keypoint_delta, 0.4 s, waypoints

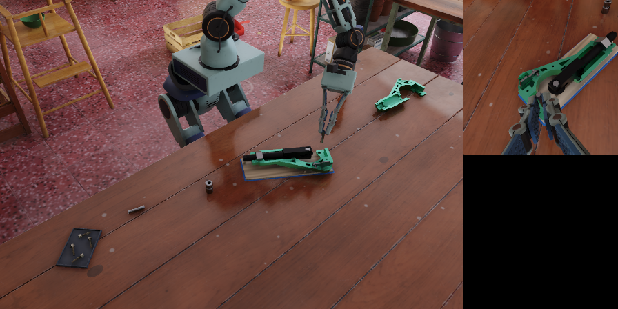R 290 779 973, -26 73 -63, -93 -1 38, 8. Base. Camera 880, 0 68 74, 100 0 0

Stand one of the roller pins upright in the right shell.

R501519499491494497505494491
